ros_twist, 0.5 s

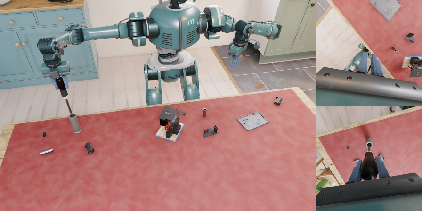R 355 -605 308, -1 0 -100, 0 100 0, 34. L 286 270 273, -1 0 -100, 64 -77 0, 11. Base. Camera 1342 -315 1029, -73 12 -68, 17 99 -1

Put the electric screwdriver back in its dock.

right_twist: {linear: {x: -0.002, y: 0.001, z: -0.099}, angular: {x: 0.00, y: 0.00, z: 0.00}}
right_gripper: {position: 0.000}
left_twist: {linear: {x: 0.000, y: 0.000, z: 0.000}, angular: {x: 0.00, y: 0.00, z: 0.00}}
left_gripper: {position: 0.011}
cmd_vel: {linear: {x: 0.000, y: 0.000}, angular: {z: 0.000}}
